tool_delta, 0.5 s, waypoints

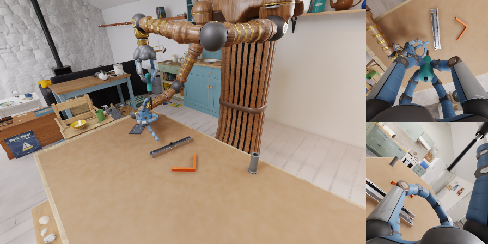R -233 543 1012, 62 -18 -76, -77 0 -63, 0, tips 0 -7 163, 140 0 162, 0 8 163, -140 0 162. L -219 271 1016, -2 100 -1, 92 1 -39, 29, tips 0 25 178, 27 5 179, 8 -23 178, -21 -5 177. Base. Camera 737, -4 49 87, 100 7 0

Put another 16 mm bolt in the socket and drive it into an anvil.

R501500500500500500500t500500500i500500500m499499499 L504499537500500475485t497468479i462494476m487545465r536507474 B500500500
